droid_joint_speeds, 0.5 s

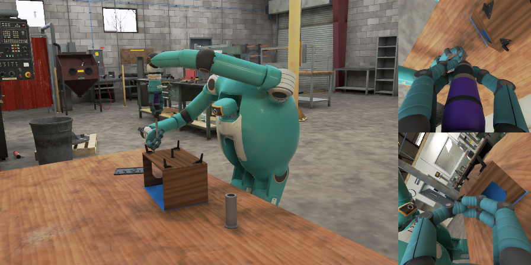R joints 13 54 -17 95 -34 62 -134, 399 -192 940, 17 99 0, 60 -10 -79, 0, tips 0 -4 128, 12 4 130, -12 4 130. L joints 124 4 -83 54 -66 88 115, 405 -196 1081, 2 -1 -100, 77 64 1, 21, tips 0 20 144, 12 -20 146, -12 -18 146. Torso joints 484. Base. Camera 1099 1338 1319, -51 -84 -20, -85 52 -3

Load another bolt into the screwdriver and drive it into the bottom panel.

[0.00, 0.00, 0.00, 0.00, 0.00, 0.00, 0.00, 1.00, 0.000, 0.000, 0.000, 0.000, 0.000, 0.000, 0.000, 0.000, 0.000, -0.01, 0.00, -0.01, 0.01, -0.01, -0.01, 0.00, 0.95, 0.000, 0.000, 0.000, 0.000, 0.000, 0.000, 0.000, 0.000, 0.000, 0.000, 0.000, 0.000, 0.000]
